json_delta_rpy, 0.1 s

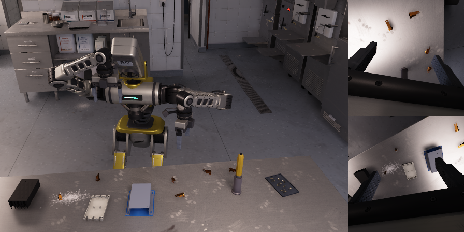R 337 -56 1193, 0 1 -100, 2 100 1, 106. L 400 297 1035, 0 -1 -100, -97 26 -1, 106. Base. Camera 1653 369 1864, -87 -8 -49, -9 100 0

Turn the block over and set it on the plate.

{"right": {"position": {"x": 6.4, "y": -12.0, "z": -9.6}, "rotation": {"roll": -0.1, "pitch": 0.0, "yaw": -5.3}}, "left": {"position": {"x": 2.7, "y": -16.1, "z": -5.8}, "rotation": {"roll": -4.1, "pitch": 0.9, "yaw": 4.6}}}
